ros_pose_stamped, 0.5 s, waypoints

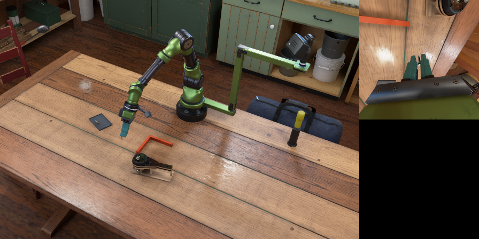R 423 -143 108, 43 -5 -90, 85 36 39, 13. Camera 1486 705 1348, -67 -35 -65, -49 87 3
pose: {position: {x: 0.4227, y: -0.1426, z: 0.1085}, orientation: {x: 0.556, y: 0.801, z: 0.104, w: 0.199}}
gripper: {position: 0.0134}

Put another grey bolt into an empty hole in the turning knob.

pose: {position: {x: 0.4479, y: -0.0910, z: 0.1231}, orientation: {x: 0.317, y: 0.939, z: 0.032, w: 0.130}}
gripper: {position: 0.0004}
